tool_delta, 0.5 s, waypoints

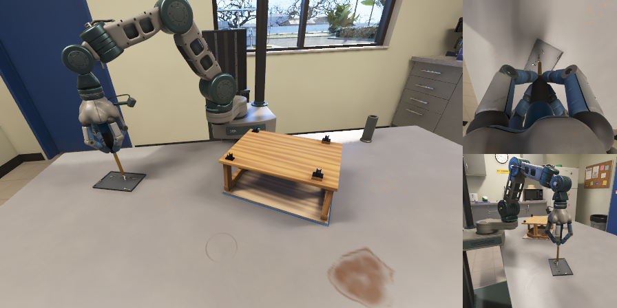R -402 308 601, 1 100 0, -49 1 -87, 19, tips 0 -19 155, 19 0 155, 0 19 155, -19 0 155. Base. Camera 448, -2 51 86, 100 4 0

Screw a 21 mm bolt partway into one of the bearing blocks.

R500500505501500501485t500521487i468500477m500467477r533500477 B500500500
